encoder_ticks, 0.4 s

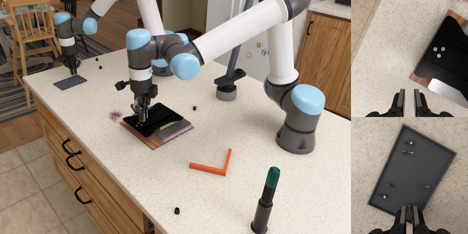R joints -43 15 121 136 90 -76, 499 -648 53, -1 0 -100, 54 -84 0, 8. L joints 23 18 97 115 90 -37, 542 67 163, 0 0 -100, -87 -50 0, 14. Camera 1036 817 761, -54 -62 -57, -76 65 1
1558,2213,3430,3595,3075,1186,8,2313,2247,3156,3353,3074,1630,14

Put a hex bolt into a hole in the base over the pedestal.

1562,2237,3436,3624,3075,1195,9,2313,2247,3156,3353,3074,1630,14
